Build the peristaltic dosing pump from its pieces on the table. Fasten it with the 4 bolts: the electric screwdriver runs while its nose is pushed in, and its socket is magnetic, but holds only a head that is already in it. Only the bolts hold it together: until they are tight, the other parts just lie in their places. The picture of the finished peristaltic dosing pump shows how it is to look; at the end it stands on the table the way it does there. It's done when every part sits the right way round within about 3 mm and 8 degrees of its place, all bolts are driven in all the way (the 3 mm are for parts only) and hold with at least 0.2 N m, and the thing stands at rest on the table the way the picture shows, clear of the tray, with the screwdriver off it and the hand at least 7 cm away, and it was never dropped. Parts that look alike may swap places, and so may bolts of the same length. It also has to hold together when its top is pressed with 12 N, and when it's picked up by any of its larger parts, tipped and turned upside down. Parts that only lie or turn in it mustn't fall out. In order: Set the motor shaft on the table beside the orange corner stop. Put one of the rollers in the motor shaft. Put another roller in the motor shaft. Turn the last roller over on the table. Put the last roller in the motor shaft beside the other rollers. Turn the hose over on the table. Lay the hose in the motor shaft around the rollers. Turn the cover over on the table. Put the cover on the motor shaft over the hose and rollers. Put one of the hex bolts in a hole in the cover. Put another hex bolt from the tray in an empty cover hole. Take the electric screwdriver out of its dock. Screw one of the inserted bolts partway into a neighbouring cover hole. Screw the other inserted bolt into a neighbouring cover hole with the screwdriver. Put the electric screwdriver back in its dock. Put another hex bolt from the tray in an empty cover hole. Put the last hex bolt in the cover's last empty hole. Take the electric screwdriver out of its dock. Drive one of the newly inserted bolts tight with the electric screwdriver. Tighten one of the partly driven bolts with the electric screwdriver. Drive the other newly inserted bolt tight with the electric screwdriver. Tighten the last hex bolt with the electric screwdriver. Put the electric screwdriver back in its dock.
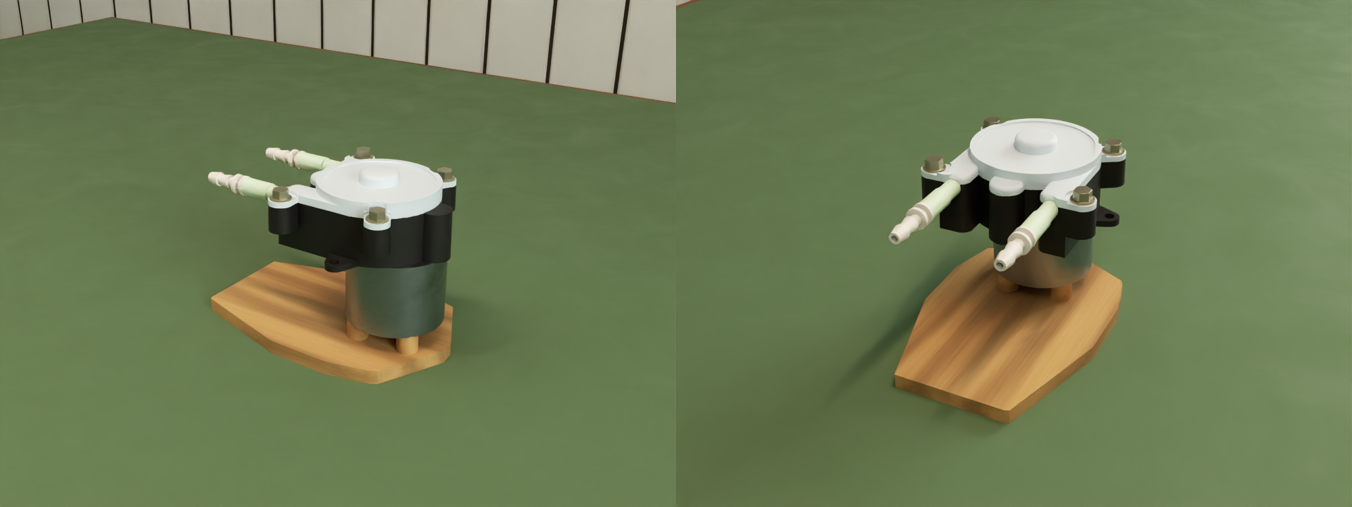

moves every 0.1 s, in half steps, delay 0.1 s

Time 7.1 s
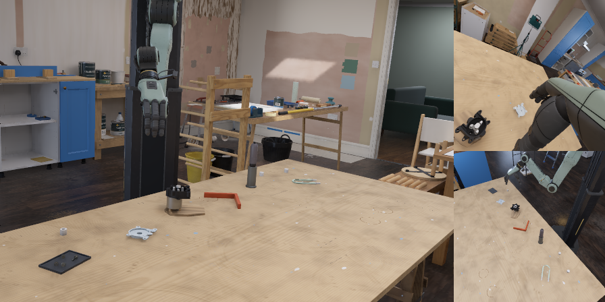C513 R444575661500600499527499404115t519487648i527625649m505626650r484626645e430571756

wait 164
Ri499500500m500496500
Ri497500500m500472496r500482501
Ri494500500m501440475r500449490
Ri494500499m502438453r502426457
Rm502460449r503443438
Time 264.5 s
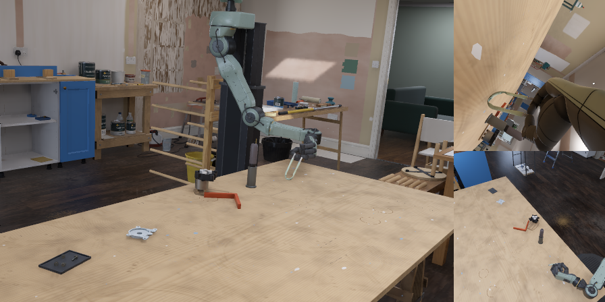C513 R585624809416514448552499415000t522545628i525565631m508554576r486551568e540596898

R514516507504500495500
R522524515505500493500
R526526516507500492500t503506498
R525530513508500490500
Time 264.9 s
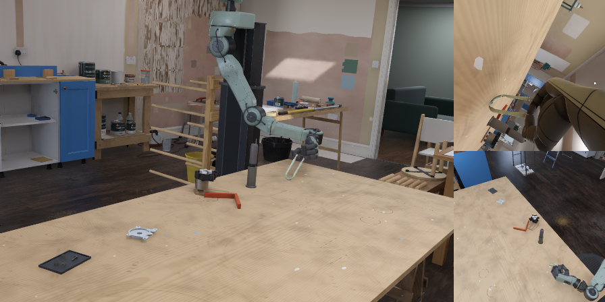C513 R589626811416517448553498415000t521545628i525566631m508554576r486551568e543594898

R519534511509500486500
R514540509510502485500
R509544505510502485500i501494496
R507540505511500483500
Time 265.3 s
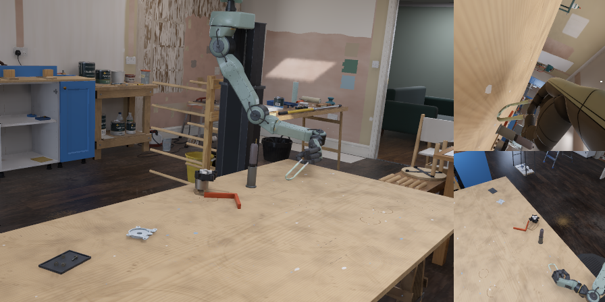C513 R594633814418527449552499415000t523545629i525566631m508554576r486551568e547592898

R505538504511498481500
R501538503512500479500
R499538502515500478500
R498536499514500480500
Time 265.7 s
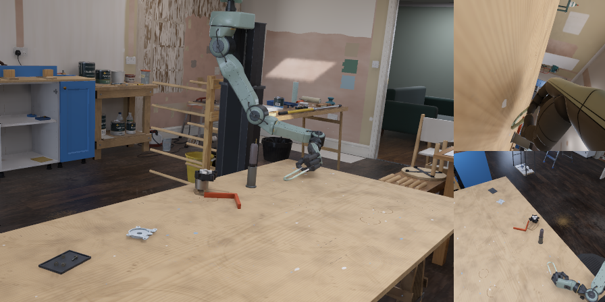C513 R595642814423542452552499415000t523544629i525566631m508554576r486551568e545593898

R499528497511500481500
R501520498507500486500
hold
hold
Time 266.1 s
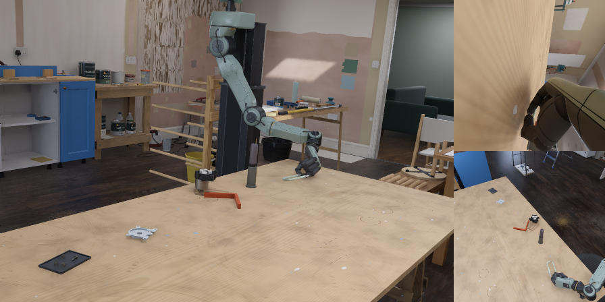C513 R595649814429555456552499414000t523544629i525566631m508554576r486551568e542595898

hold
hold
Rt500503498i500497498
Rt499500500i500499500
Rt500499500i500501500
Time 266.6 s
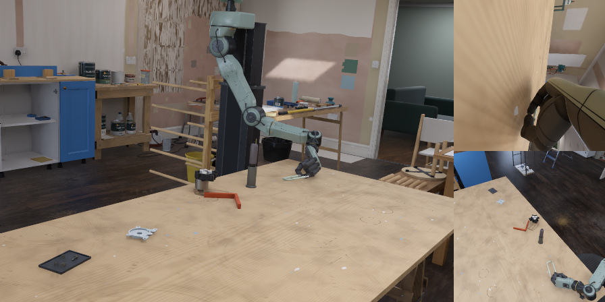C513 R595649814429556456552499415000t523544629i525566631m508554576r486551568e542595898

hold
Rt501499500i500502500
Rt501498500
Rt500495500i499505500m500500501r500500501
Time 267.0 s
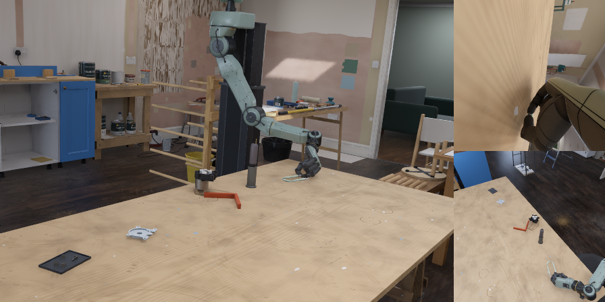C513 R596649814429556456552499415000t523543629i525568631m508554576r486551568e542595898

Rt499494499i499507499m500499506r500498505
Rt499496499m500498509r500499506
Rm500499509r500499506
Rm500500507r500499506
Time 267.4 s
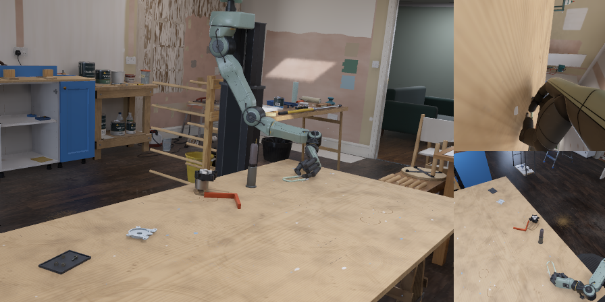C513 R596649814429556456552499415007t523538629i524574630m508552582r486550572e542595898

Rr500499505
Rm499501503r500499504
hold
hold
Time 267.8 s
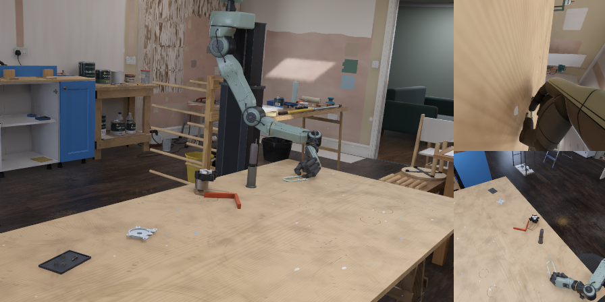C513 R595649814429556456552499415008t523537628i524575630m508552589r486549579e542595898

Rr500500501
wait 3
R500496500
R498480499501500498500
R499468497504500495500
R497474490509500486500t500502499i501498499m500500499r500500499
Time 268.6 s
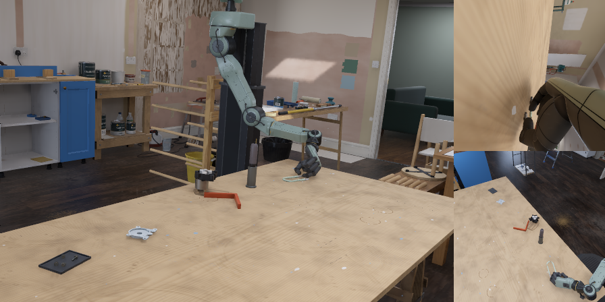C513 R596647814430556456552499415008t523537628i524575630m508553589r486549580e541595898

R495486483513500477500t500504498i501496498m500500496r500500496
R496492482517500472500t500506498i501494498
R496494482517500470500t500504499i500496499m500500496r500500496
R497496480517500470500t500504499i500496499m501500496r500500497
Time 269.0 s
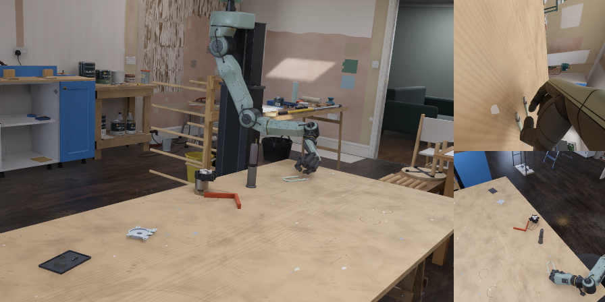C513 R595644812440570463552499415003t523541627i525572629m508553586r486549577e536598897

R497496480517500470500t499496502i499504502m500499504r500500504
R497498480517500470500m500499505
R495498479518502468500t499496502i499504502m500499504
R495496479518500468500t500499501m500501502
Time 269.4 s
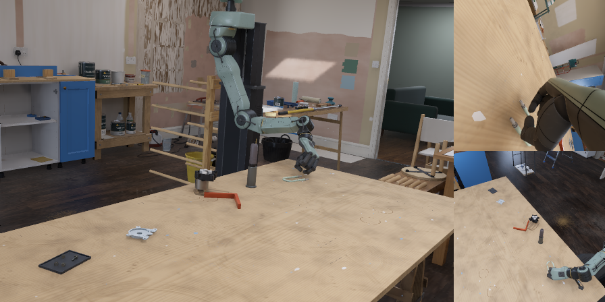C513 R595644807457586473552499415003t522540628i524573630m508552587r487549578e530599895

R497496480517500470500
R497496480517500470500
R495496479517500470500
R496496482517500472500
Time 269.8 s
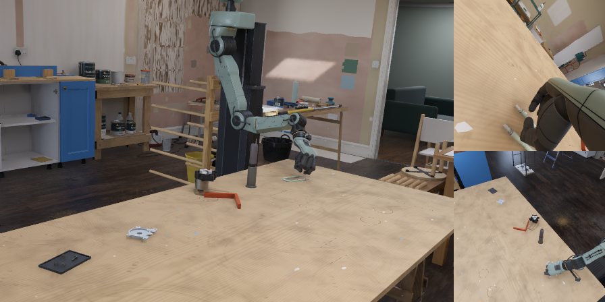C513 R595643803479597486552499414005t522539629i524574631m508552589r486549580e525600891

R497496484513500475500
R499498487511500481500
R497500490507500486500
hold
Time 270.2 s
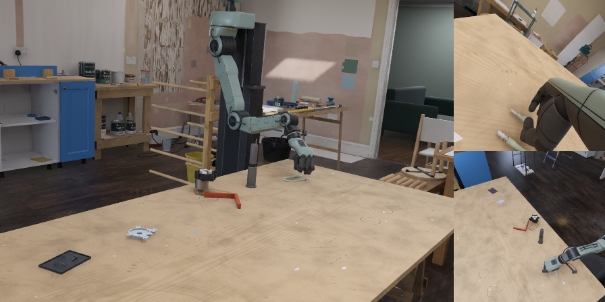C513 R595643800497600497552499414005t522539629i524574631m508552589r486549580e522600888

R500500500501502498500
hold
R500500500500500500500
hold
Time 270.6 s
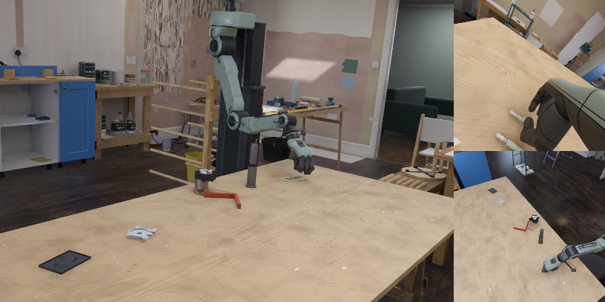C513 R595643800500600499551499414005t522539629i524574631m508552589r486549580e521600888

hold
hold
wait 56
R507508505
R519522511
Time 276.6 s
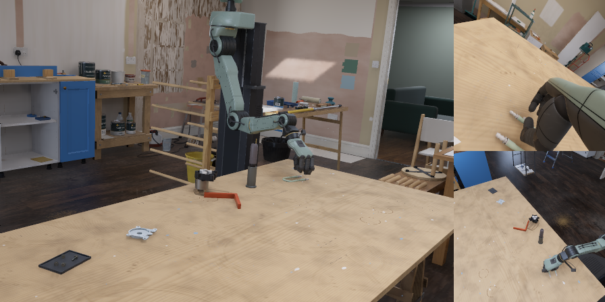C513 R595643800500600499551499414005t522539629i524574631m508552589r486549580e521601888

R521532512500502500500
R514534509
R507526505501500498500
hold
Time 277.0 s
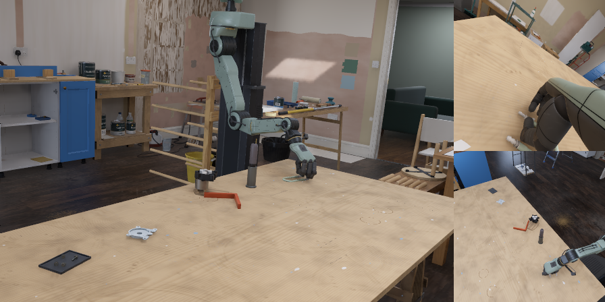C513 R599649802500600499550499414005t522539629i524574631m508552589r486549580e522600888

hold
hold
hold
hold
R500502500
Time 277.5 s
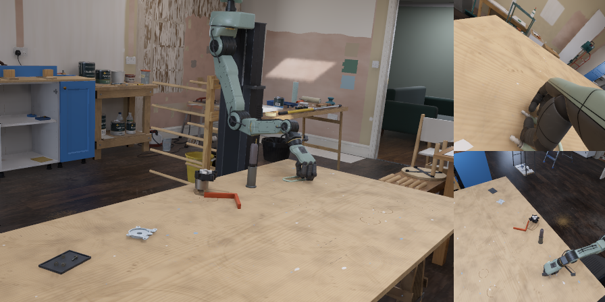C513 R599651802501600499551499414005t522539629i524574631m508552589r486549580e522601889

R498504499
hold
R500502500
R499504502
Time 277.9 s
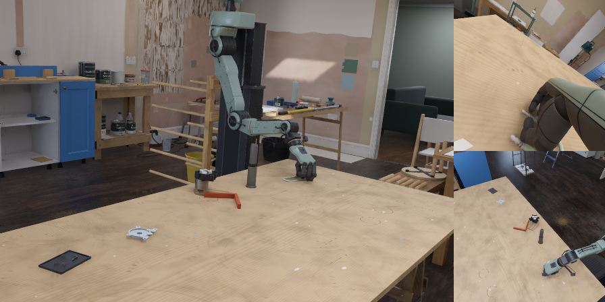C513 R599651802501600499551499414005t522539629i524574631m508552589r486549580e522601889

R497504501
hold
R500500500
hold
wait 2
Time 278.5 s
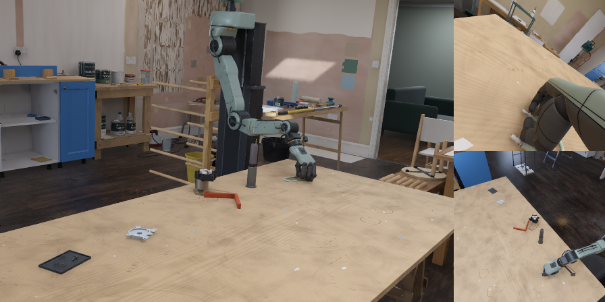C513 R599652802501600499551499414005t522539629i524574631m508552589r486549580e522601889

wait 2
Rt500503500i500497500
Rt500505500i501495500
Rt500505500i501495500
Rt500504500i501495500
Rt500498500i500498500
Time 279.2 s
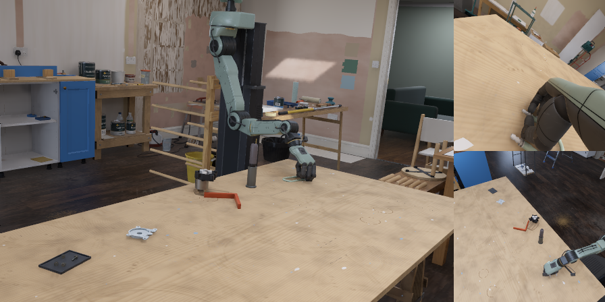C513 R599652802501600499551499414000t522544629i525570631m508552589r486549580e522601889

Rt500500499i500498499
Rt500503497i500497497m500500497r500500497
Rt501506497i501495497m500500496
R498502499t501505498i501496498r500500496
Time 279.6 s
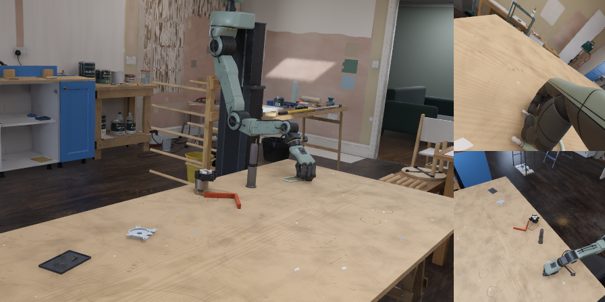C513 R599652802501600499551499414000t522543628i525568630m508553588r486549578e522601889

Rt501505498i501495498m500500496r500500497
Rm500500496r500500497
Rm500500496r500500497
Rm500500496r500501497
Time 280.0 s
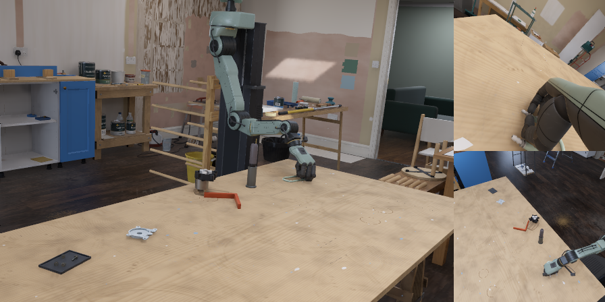C513 R599652802501600499551499414000t522544628i525568630m508553583r487549574e522601889

Rm500500496r500501497
Rr500501497
Rm500500497r500501497
Rm500501497r500501497
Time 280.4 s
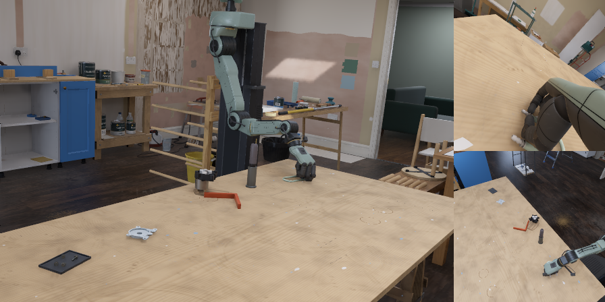C513 R599652802501600499551499414000t522544628i525568630m508553578r486550570e522601889

R500496500
R500478500r500501498
R502458501
R501452503
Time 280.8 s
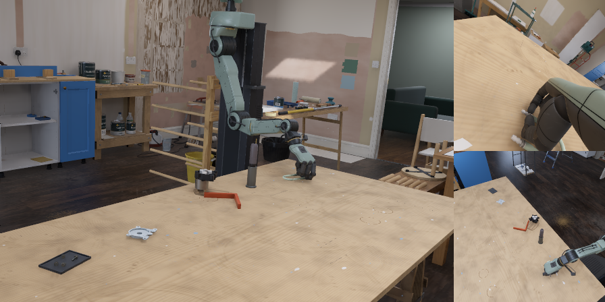C513 R599649802501600499551499414000t522544628i525568630m508554576r486551567e522601889

R500460504
R499478502
hold
hold
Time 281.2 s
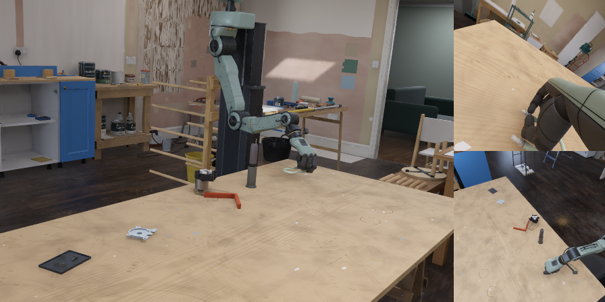C513 R599642802501600499551499414000t522544628i525568630m508554576r486552567e522600888

R500500500
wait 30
R499496497
R493486489499502497500
R487472478498504495500
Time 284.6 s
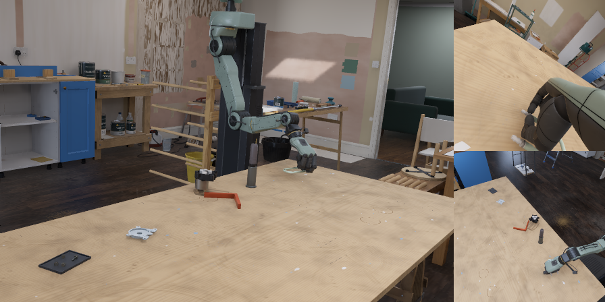C513 R599641802501600499551499414000t522544628i525568630m508554576r486552567e522600888

R477456464496506494500
R471442451493508491500
R469436446493508489500
R470432444493510489500
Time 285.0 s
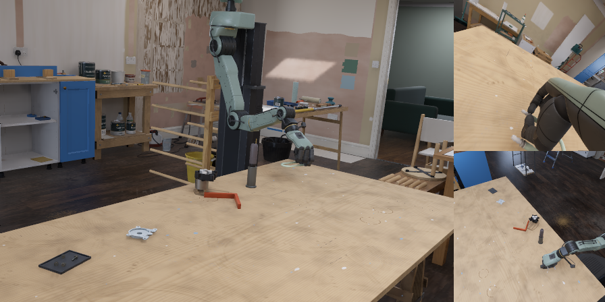C513 R594631793507600495546492411000t522544628i525568630m508554576r486552567e521600885

R468430443491510490500
R467430445491510490500
R469430446492510488500
R471430447492510488500
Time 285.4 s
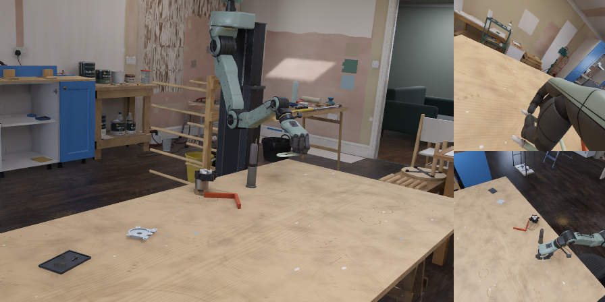C513 R587615780515598488538483409000t522544628i525568630m508554576r486552567e520598880

R471432447492510488500
R471432447492510488500
R461438445493510489500
R449446443493512489500
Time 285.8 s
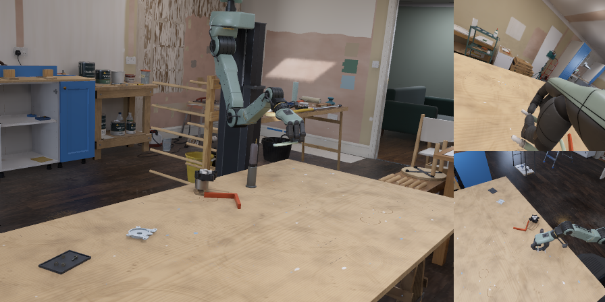C513 R581600768522596481529475408000t522544628i525568630m508554576r486552567e519594873

R440460444496512492500
R433470445498512493500i501495497
R429478444501514492500
R427484443501514492500
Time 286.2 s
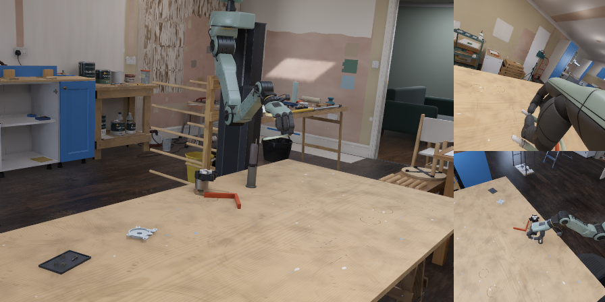C513 R567592755527594477519472406000t522544628i525568630m508554576r486552567e515591865

R425486442500514494500
R425486442500514494500
R425490444500514494500
R423500448503514492500
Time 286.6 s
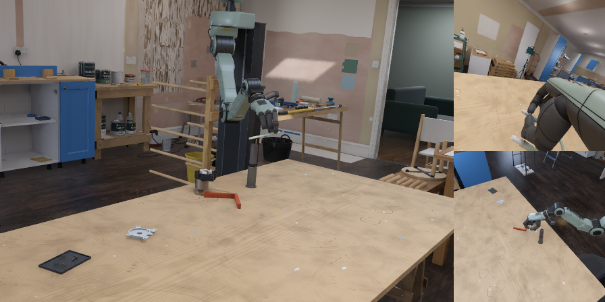C513 R551589742530592475507472404000t522544628i525568630m508554576r486552567e510587858

R422518458507514494500
R420534468510514495500
R421546477510512495500
R420552479512512496500
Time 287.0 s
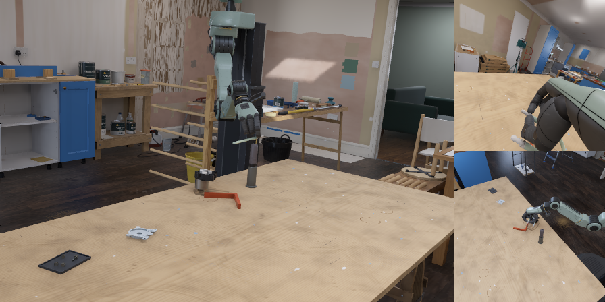C513 R534594734532592478496478402000t522544628i525568630m508554576r486552567e503584853

R422554480513512494500
R422554480513512494500
R422554480512512496500
R424552480512512496500
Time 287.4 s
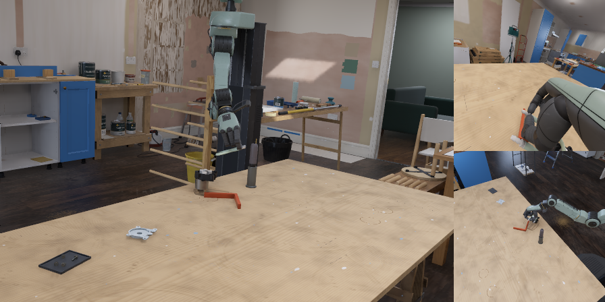C513 R517606729534593485487489401000t522544628i525568630m508554576r486552567e496582850

R432548483512510496500
R440540484510508497500t501505499
R451530488507508498500
R467520492504506500500
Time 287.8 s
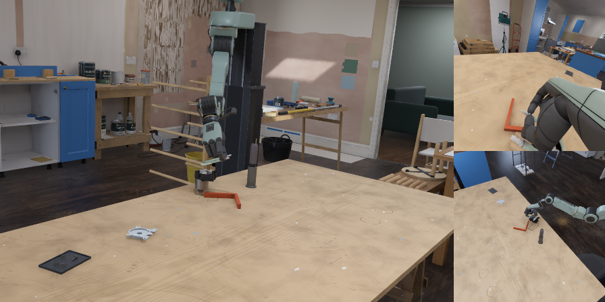C513 R502617725536593491480498402000t523544628i525568630m508554576r486552567e489578846

R484510496t501505498
hold
R502498501500500500500
hold
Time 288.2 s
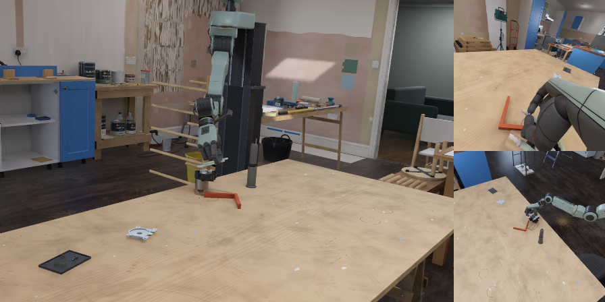C513 R499618725536593491479499402000t523544629i525568630m508554576r486552567e487576845

hold
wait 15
R500500500
R503504499503492497500
R503510499506486496500i501495498
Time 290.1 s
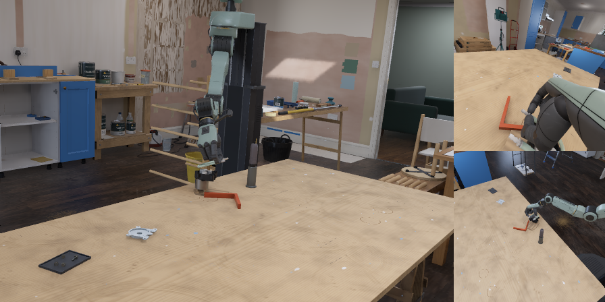C513 R499619725537593492479500402000t523544629i525568630m508554576r486552567e487576844

R500512500505490498500
R500514500503496499500
R500512500
R502512501
